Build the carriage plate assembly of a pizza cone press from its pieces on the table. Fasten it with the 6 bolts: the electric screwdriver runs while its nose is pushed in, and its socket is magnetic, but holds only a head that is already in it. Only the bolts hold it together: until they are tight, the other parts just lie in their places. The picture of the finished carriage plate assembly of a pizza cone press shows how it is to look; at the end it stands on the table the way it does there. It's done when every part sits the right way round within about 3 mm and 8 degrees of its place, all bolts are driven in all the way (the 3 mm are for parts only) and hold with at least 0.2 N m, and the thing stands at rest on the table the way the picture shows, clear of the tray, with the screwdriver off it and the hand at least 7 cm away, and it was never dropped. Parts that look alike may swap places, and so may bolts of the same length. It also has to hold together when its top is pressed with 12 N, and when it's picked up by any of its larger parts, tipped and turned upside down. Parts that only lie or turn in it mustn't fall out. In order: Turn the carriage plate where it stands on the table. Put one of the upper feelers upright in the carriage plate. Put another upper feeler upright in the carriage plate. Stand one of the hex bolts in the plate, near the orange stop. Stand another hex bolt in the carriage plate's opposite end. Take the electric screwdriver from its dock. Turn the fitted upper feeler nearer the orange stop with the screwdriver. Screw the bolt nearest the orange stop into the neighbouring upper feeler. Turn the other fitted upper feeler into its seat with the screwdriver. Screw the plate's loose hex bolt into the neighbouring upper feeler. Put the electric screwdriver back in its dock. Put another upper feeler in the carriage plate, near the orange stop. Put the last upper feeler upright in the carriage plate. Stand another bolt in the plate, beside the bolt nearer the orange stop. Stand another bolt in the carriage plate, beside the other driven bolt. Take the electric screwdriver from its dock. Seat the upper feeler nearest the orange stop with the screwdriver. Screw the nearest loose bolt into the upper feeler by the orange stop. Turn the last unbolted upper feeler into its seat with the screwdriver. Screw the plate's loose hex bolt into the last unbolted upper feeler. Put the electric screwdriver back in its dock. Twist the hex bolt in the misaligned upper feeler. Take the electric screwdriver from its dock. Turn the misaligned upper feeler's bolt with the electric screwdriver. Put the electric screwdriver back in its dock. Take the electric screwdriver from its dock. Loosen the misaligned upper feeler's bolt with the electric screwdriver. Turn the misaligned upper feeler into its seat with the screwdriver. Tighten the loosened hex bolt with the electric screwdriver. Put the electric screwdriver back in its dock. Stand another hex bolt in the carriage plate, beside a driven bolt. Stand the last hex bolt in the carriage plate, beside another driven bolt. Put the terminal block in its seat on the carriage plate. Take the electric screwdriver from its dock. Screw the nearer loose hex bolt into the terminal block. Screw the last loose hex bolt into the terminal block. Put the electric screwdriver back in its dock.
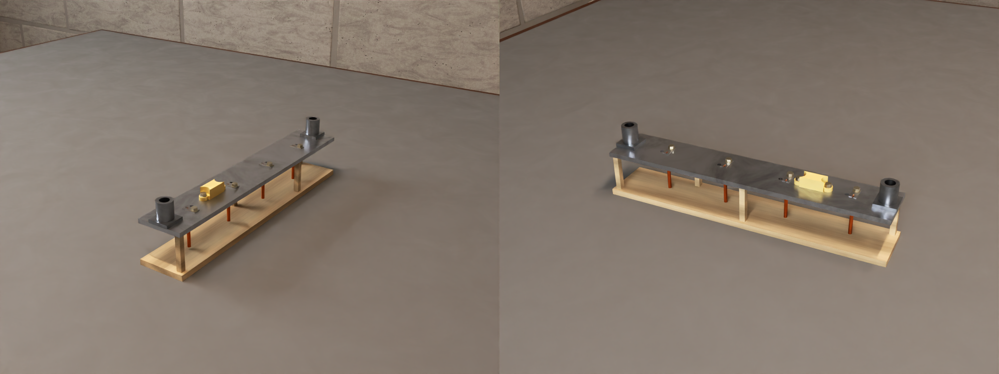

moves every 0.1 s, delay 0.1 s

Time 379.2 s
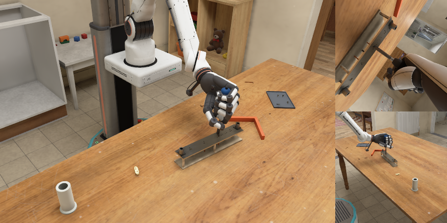C534 R541640442470518406594519473000t549591645i529559590m508555592r486551586l469548582e491536564

hold
Rl499510489
hold
hold
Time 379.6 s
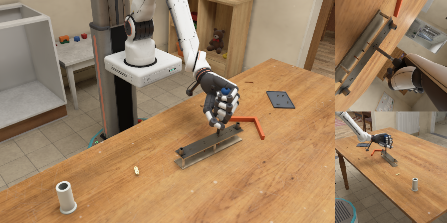C534 R541640442470518406594519473000t549591645i529559590m508555592r486550586l469548582e491536564

hold
Ri500506492
hold
hold
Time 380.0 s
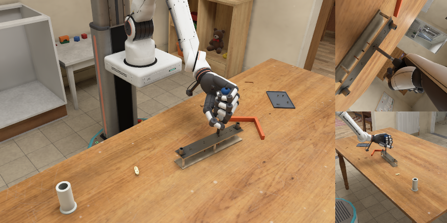C534 R541640442470518406594519473000t549591645i529559590m508555592r486550586l469548582e491536564

hold
hold
Rm500510493
hold
